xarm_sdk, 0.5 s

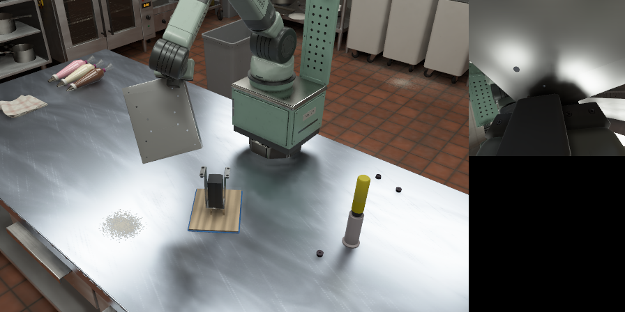R 385 -66 387, -61 -58 -54, 64 -76 9, 39. Camera 1136 790 892, -62 -54 -57, -66 75 0
arm.set_servo_cartesian([384.6, -65.7, 387.4, 170.2, 56.6, 31.8])
arm.set_gripper_position(353)

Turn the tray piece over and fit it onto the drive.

arm.set_servo_cartesian([370.6, 31.0, 403.0, 171.4, 46.5, 23.0])
arm.set_gripper_position(265)
